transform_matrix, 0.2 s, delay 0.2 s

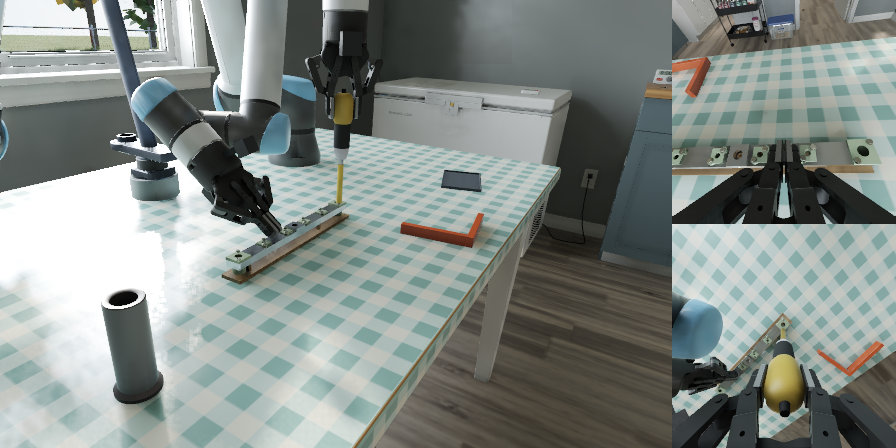R 408 115 225, 3 -2 -100, 71 71 1, 36. L 389 -75 55, 77 10 -63, 3 -99 -12, 2. Camera 843 -585 342, -49 78 -39, 84 54 3
right matrix: -0.707 0.707 0.025 0.408 0.707 0.707 -0.015 0.115 -0.029 0.007 -1.000 0.225; gripper: 0.036
left matrix: 0.640 0.030 0.768 0.389 -0.070 -0.993 0.098 -0.075 0.765 -0.116 -0.633 0.055; gripper: 0.002

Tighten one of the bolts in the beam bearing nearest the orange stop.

right matrix: -0.706 0.708 0.028 0.408 0.708 0.706 -0.017 0.114 -0.032 0.008 -0.999 0.220; gripper: 0.024
left matrix: 0.645 0.030 0.764 0.390 -0.075 -0.992 0.101 -0.074 0.761 -0.122 -0.637 0.050; gripper: 0.006
